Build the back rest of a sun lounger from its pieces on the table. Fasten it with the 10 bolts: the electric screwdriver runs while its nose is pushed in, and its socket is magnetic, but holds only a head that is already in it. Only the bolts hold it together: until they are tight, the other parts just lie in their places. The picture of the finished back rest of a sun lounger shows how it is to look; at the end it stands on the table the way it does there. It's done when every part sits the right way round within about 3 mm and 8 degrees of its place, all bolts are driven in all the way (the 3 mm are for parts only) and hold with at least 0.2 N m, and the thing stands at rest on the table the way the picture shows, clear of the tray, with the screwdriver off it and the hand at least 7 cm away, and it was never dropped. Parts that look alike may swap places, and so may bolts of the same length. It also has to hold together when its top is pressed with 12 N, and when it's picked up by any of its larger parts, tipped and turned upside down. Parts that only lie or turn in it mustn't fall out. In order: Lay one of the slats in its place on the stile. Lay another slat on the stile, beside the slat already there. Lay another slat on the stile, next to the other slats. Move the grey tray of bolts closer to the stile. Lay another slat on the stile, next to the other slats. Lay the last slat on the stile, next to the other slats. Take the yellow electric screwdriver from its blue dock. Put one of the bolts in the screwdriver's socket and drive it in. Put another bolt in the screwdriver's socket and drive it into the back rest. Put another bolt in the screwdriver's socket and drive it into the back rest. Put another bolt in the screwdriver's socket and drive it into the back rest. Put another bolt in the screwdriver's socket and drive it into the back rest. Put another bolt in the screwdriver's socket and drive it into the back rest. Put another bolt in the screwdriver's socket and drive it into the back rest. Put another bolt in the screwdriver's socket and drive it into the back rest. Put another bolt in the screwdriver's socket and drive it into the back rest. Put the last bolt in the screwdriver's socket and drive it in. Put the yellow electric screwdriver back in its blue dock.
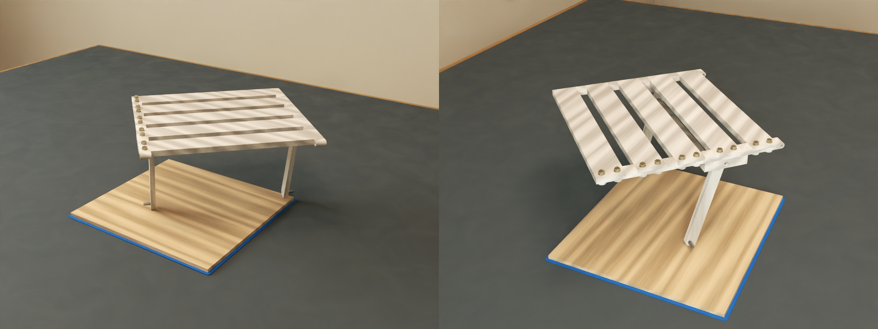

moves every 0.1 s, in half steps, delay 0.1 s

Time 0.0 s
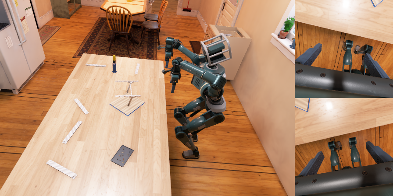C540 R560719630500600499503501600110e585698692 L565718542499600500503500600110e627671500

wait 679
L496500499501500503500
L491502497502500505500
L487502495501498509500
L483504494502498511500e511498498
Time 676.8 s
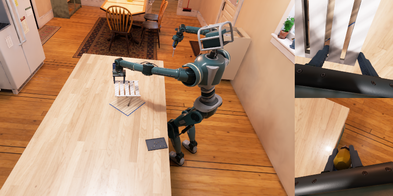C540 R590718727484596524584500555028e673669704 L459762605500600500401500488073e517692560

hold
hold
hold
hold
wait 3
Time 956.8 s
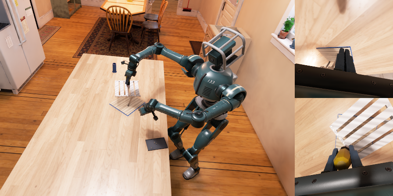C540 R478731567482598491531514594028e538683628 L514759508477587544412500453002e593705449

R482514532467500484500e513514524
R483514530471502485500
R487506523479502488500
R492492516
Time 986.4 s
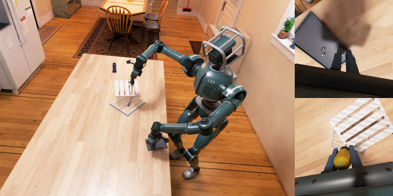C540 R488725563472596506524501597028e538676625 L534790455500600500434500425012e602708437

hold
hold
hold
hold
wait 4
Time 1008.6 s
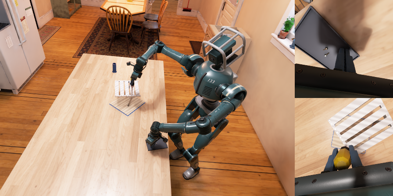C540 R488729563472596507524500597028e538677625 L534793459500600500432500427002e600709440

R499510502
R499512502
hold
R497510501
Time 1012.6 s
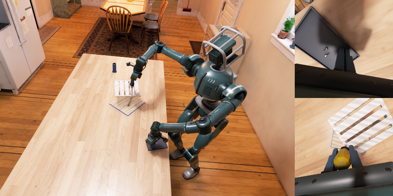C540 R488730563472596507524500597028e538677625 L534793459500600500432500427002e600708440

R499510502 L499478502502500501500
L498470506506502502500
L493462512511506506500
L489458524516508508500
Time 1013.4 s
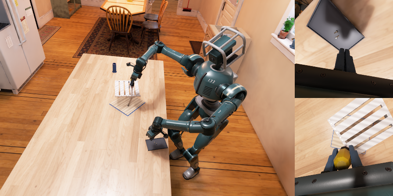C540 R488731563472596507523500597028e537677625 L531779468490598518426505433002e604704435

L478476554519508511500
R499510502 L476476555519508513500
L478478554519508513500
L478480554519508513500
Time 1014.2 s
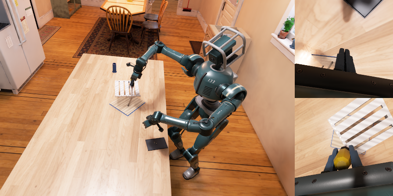C540 R488731563472596506522500597028e537677625 L521768491476586546417506444002e603708437

L477480553518506515500
L477478551520508516500
L479474548519508518500
L481476542517506517500
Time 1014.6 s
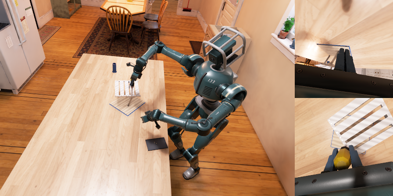C540 R488731563472596507523500597028e537677625 L515763503468574560413503451002e601714441

L487480531515504512500
L492488516510502508500
L495494507
hold
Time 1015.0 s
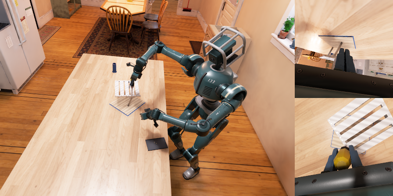C540 R488731563472596507523500597028e537677625 L513759508465567566412500452002e601716442

hold
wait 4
R494508506496500494500
R487506512490500488500
R481508519483500481500
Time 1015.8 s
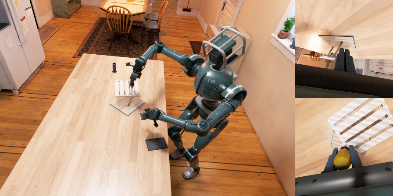C540 R487731563475597504523502597028e538678625 L513760508465567566412501452002e601716442

R477510523477500475500
R473510527476500472500 L500500500
R473512527476500472500
R474514525477500475500
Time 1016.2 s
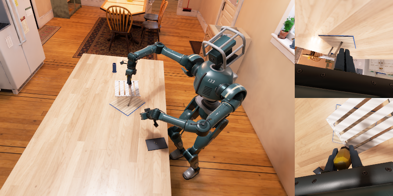C540 R481732568493599488525514596028e538680627 L513760508465567566412501452002e601716442

R477514522478500477500
R483504517486502484500
R490488511
R491478507500500500500
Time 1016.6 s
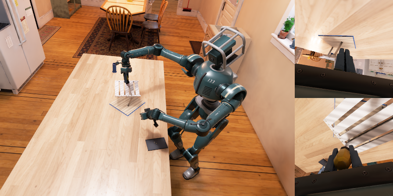C540 R477733573508597475528522593028e536683625 L513760508465567566412501452002e601716442

R491474507
R494482506
R497490501
hold
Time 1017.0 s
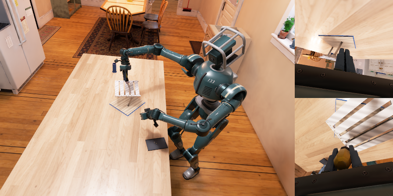C540 R475729574508596475528522593028e536682624 L513760508465567566412501452002e601716442

hold
hold
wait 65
R501494498497498501500
R502482494495492502500
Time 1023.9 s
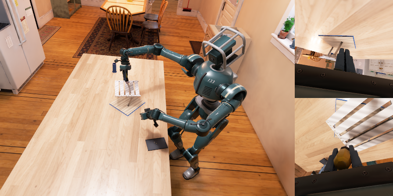C540 R475729574507596474527523593028e536682624 L513760508465567566412501452002e601716442

R506468483491486507500
R517456464487478512500
R530454445484472515500
R541464428484470515500e509492512
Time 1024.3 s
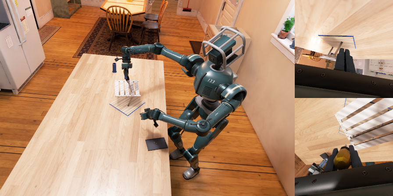C540 R478722568505595468513531594028e537681626 L513760508465567566412501452002e601716442

R547474417483470517500
R550484414483470517500
R549496416483472517500
R550504414483472517500
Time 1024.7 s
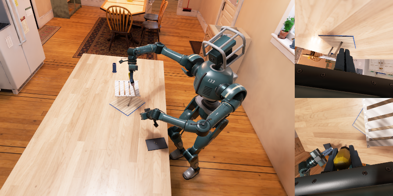C540 R490718548501590456485544589028e538681627 L513760508465567566412501452002e601716442

R550510414484472520500e498504495
R547518417484472522500
R541528428486474521500
R533536444489480517500
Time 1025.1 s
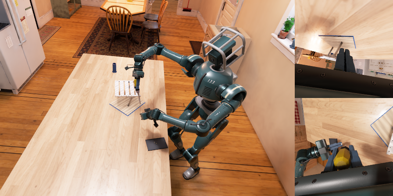C540 R500722530497584446460549578028e537683626 L513760508465567566412501452002e601716442

R523532459491486512500
R512522479494492506500
R505512493
R501504498
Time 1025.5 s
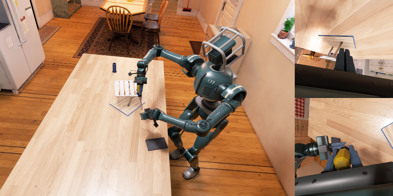C540 R503727524496581442452550572028e536686625 L513760508465567566412501452002e601716442

R500500500
hold
hold
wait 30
L501496504
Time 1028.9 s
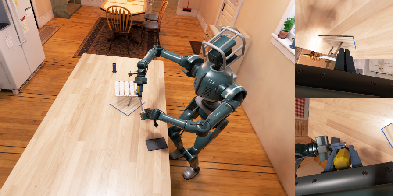C540 R503728524496581442452550572028e536686625 L513760508465567566412501452002e601716442

L499490508
L499488508
L499490504
L499492502
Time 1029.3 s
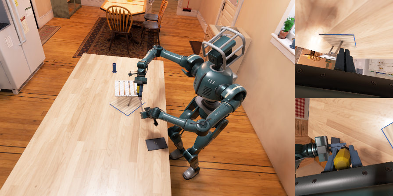C540 R503728524496581442452550572028e536686625 L513758509465567566412501452002e600715442

L499494504499500502500
L499496504499494504500
L499496502498488506500
L498496499497484509500
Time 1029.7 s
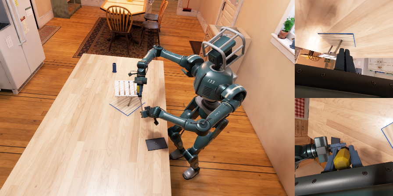C540 R503728524496581442452550572028e536686625 L513757510462567564414499450002e600715442

L499496502496482511500
L500498500497486508500
L500498500e499488496
hold
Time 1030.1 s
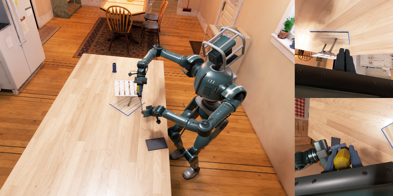C540 R503727524496581442452550572028e536686625 L513756510451566557420492441002e602711438

hold
hold
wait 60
L499500502500500500514
L499500502500500500510
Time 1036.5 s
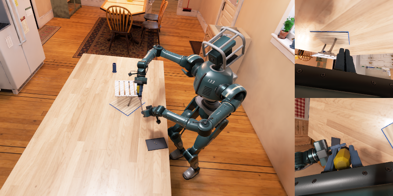C540 R503727524496581442452550572028e536686625 L512756510451566557420492441002e602711439

hold
hold
L503500499
R499494502 L507500492
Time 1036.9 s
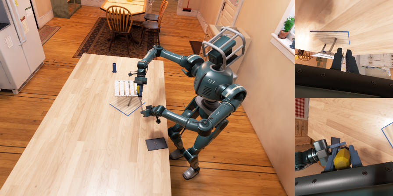C540 R503728524496581442452550572028e536686625 L512756510451566557420492441012e602711439

R495488507502500501500 L511500483496500499500
R492476516505500504500 L521502465489502494500
R490468528509500505500 L536506447483506489500
R486466544514502507500 L544516431473508486500
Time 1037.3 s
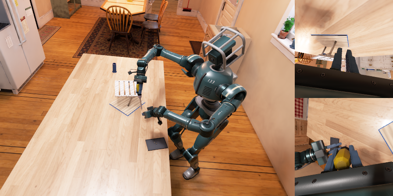C540 R502723528495583445451546574028e537684626 L517757503455572553418491443012e605708434

R482468557519502511500 L549526418464510481500
R479474569523500513500e515478518 L550538414461512478500
R479482575524500511500 L547546417463512478500
R479490577524500511500 L544556418461514478500
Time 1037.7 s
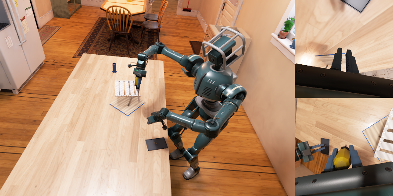C540 R498718540488590457448531580028e539681628 L527763487469588537413490451012e608703430

R479498575526500511500 L540562423462514476500
R481510572526500511500 L537570433465514474500
R483522566526500511500 L532572441465512474500
R487530547521500507500 L521568459471510479500
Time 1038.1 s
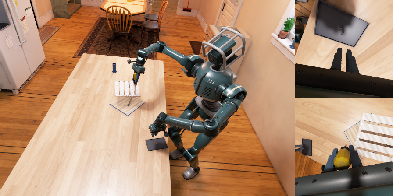C540 R493720558478595477446508584028e543681634 L537779470492599510407496464012e606703433

R492532529515500505500 L513562475478508484500
R497524514509500503500 L509544488486506491500
R499514504 L503524497
hold
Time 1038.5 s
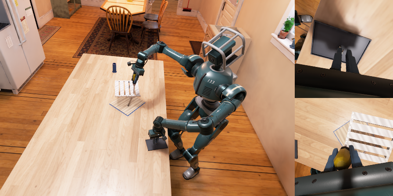C540 R491725562476596484446500584028e543682635 L539789466500600500405500468012e602706437

R501500498 L500502500
hold
hold
hold
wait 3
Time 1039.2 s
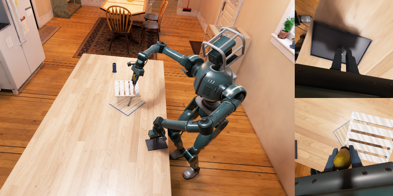C540 R491726562476596484446500584028e543682635 L539789466500600500405500468012e602706437

hold
hold
hold
hold
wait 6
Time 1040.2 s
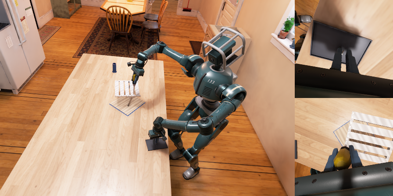C540 R491726562476596484446500584028e543682635 L539789466500600500405500468012e602706437

hold
hold
hold
hold
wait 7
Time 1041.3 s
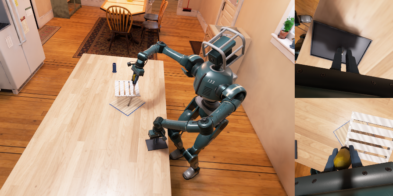C540 R491726562476596484446500584028e543682635 L539789466500600500405500468012e602706437

hold
hold
hold
hold
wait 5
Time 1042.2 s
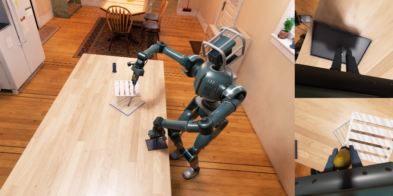C540 R491726562476596484446500584028e543682635 L539789466500600500405500468012e602706437

hold
hold
hold
hold
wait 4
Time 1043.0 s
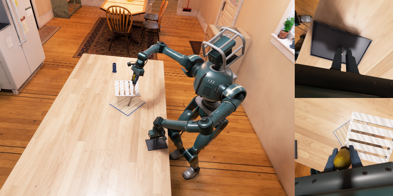C540 R491726562476596484446500584028e543682635 L539789466500600500405500468012e602706437

hold
hold
hold
hold
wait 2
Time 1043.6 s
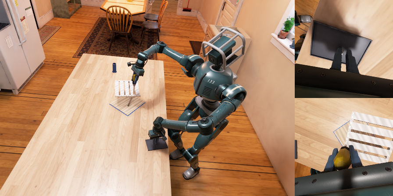C540 R491726562476596484446500584028e543682635 L539789466500600500405500468012e602706437

hold
hold
R502500501 L499504508
R503506499 L496510522e488500517
R500510500 L495514526
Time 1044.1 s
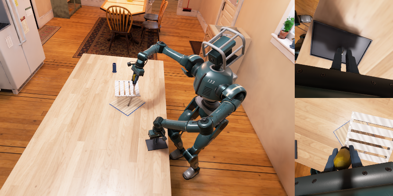C540 R491726562476596484446500584028e543682635 L539790467500600500405500468012e602707437

R500508500 L495514519
R502508501 L499512508
R503506499
R500504500 L500502500
